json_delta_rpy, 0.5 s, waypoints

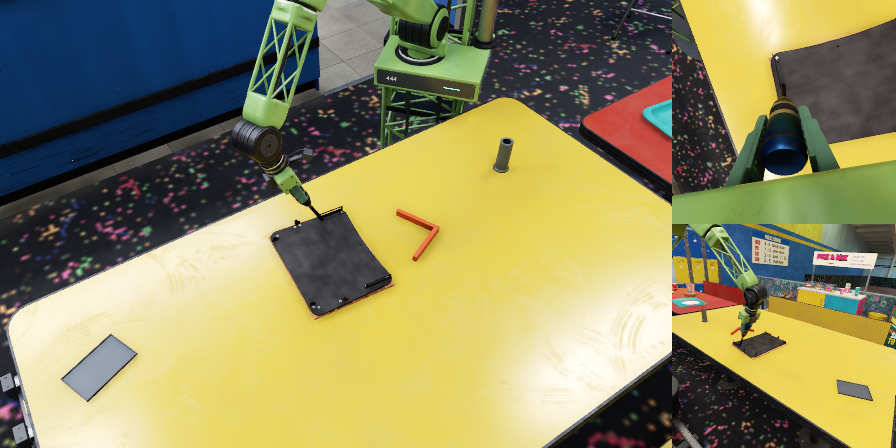R 830 -135 900, -28 27 -92, 70 72 0, 36. Base. Camera 1821 346 1971, -63 -25 -73, -33 94 -3

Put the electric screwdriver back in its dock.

{"arm": {"position": {"x": 4.2, "y": 2.4, "z": 8.5}, "rotation": {"roll": 0.6, "pitch": 0.3, "yaw": 0.0}, "grip": 0.25}, "base": {"forward": 0.1, "left": 0.0, "turn_left": 0.0}}
